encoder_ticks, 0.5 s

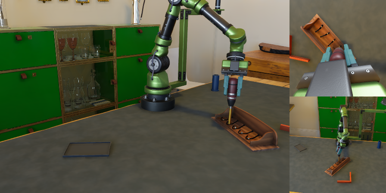R joints -14 13 -2 113 -43 60 76, 393 9 149, 17 -33 -93, -88 -47 0, 38. Camera 920 -933 443, -71 65 -29, 68 74 0
1885,2198,2031,3334,1553,2731,2908,38

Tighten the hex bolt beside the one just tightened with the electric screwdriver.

1887,2202,2031,3337,1559,2721,2911,0
